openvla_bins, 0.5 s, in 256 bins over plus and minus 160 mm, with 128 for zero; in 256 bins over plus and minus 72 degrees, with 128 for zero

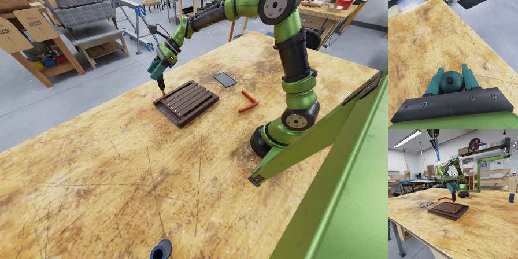R -181 -244 564, -69 64 34, -41 -74 53, 41. Camera 536, 0 -57 -82

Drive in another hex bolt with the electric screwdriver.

123 126 134 128 128 128 86
